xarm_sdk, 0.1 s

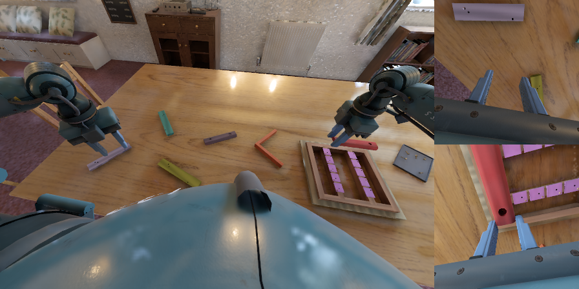R 487 -329 101, 0 1 -100, -100 0 0, 31. L 301 369 131, 0 0 -100, 66 -75 0, 46. Base. Camera 103 14 489, 59 11 -80, 18 -98 0
right.set_servo_cartesian([487.0, -328.6, 101.0, 179.9, 0.5, -90.1])
right.set_gripper_position(242)
left.set_servo_cartesian([301.2, 369.3, 131.5, -180.0, 0.0, 41.7])
left.set_gripper_position(352)
base.move(0.0, 0.0, 0.0)

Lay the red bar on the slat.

right.set_servo_cartesian([486.9, -328.9, 101.0, 179.9, 0.5, -90.0])
right.set_gripper_position(1)
left.set_servo_cartesian([301.1, 368.8, 131.8, -179.9, 0.0, 41.6])
base.move(0.8, 5.0, 0.0)
